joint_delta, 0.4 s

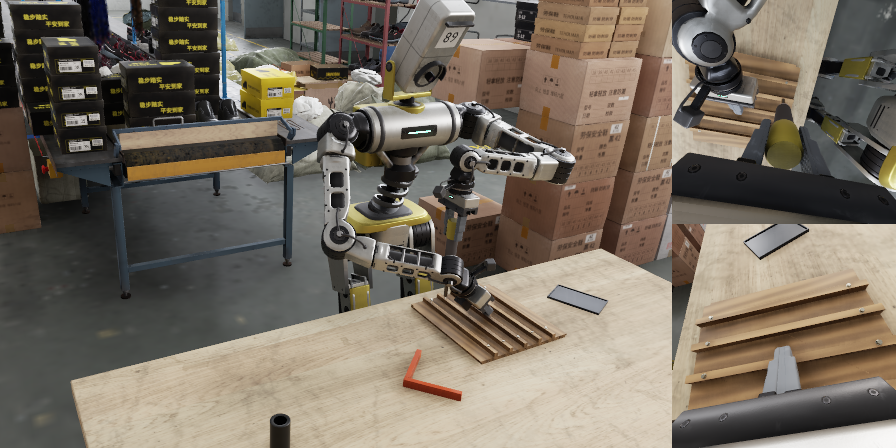R joints 38 20 -69 82 75 -48 131, 401 68 37, -1 70 -71, 100 2 0, 0. L joints 76 20 -84 124 79 -96 12, 284 16 221, 0 -4 -100, -100 2 0, 36. Torso joints 464. Base. Camera 1486 -1018 897, -80 45 -39, 47 88 5

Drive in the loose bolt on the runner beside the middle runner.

R500496497492497500499501 L495501495499493505497464 B500500500
